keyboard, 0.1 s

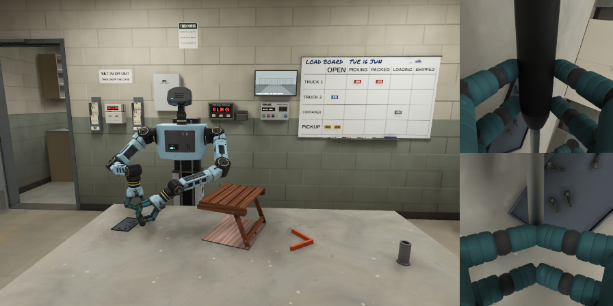R -503 565 1387, 0 100 0, -90 0 -44, 0, tips 19 -4 109, 19 5 109, -19 5 109, -19 -6 109. L -438 551 1267, -73 58 -36, -52 -82 -26, 22, tips 19 19 130, 19 -19 130, -19 -19 130, -19 19 130. Base. Camera 625, 0 18 98, 100 0 0

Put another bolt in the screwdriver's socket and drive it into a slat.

L> x15
